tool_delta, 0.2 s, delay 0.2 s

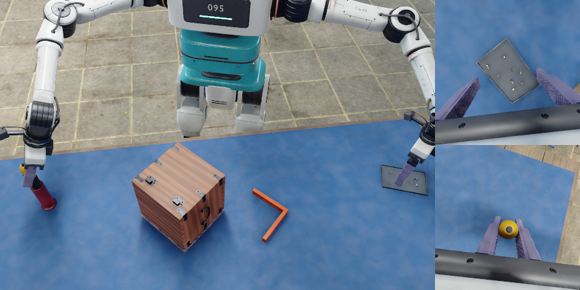R -554 935 631, -43 89 -14, -30 0 95, 30. L 638 1033 734, -1 100 0, 67 0 74, 120. Base. Camera 1091, 0 78 63, 100 -1 0

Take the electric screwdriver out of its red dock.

R518500464500500500470 B500500500
